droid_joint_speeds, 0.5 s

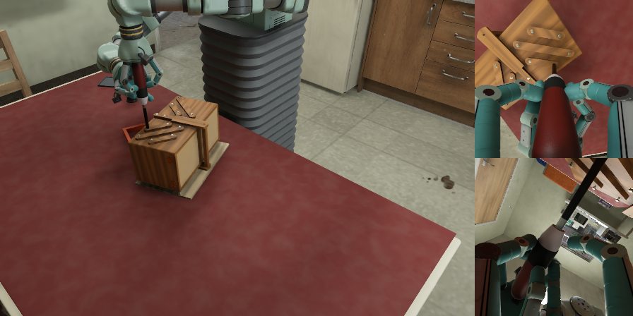R joints 63 16 -64 66 -57 45 2, 632 109 299, 17 98 -10, -99 17 -1, 44, tips 0 -34 146, 25 15 146, -22 13 144. L joints 102 12 -100 51 -114 112 15, 643 114 316, 2 2 -100, 98 21 2, 26, tips 0 22 132, 18 -11 131, -17 -8 131. Torso joints 404. Base. Camera 1199 1000 835, -58 -54 -61, -67 74 -1

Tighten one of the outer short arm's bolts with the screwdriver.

[0.00, 0.00, 0.00, 0.01, 0.00, 0.00, 0.00, 0.48, 0.000, -0.004, 0.002, 0.005, 0.001, -0.001, -0.010, 0.005, 0.000, 0.00, 0.00, 0.00, 0.01, 0.00, 0.00, 0.00, 0.92, 0.000, 0.000, 0.000, -0.004, 0.002, -0.003, 0.000, 0.000, 0.000, 0.000, 0.000, 0.000, 0.000]
